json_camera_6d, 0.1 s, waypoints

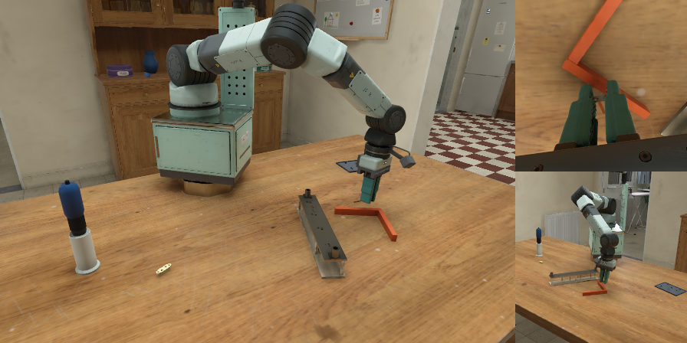R 307 71 888, -8 94 34, -70 19 -68, 14. Camera 472, 2 -92 -40
{"arm": {"position": [0.307, 0.071, 0.888], "rotation": [0.706, 0.294, -0.645, -0.704, 0.189, -0.684], "gripper": 0.014}}

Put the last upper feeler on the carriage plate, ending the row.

{"arm": {"position": [0.296, 0.073, 0.859], "rotation": [0.503, 0.354, -0.789, -0.861, 0.128, -0.492], "gripper": 0.000}}
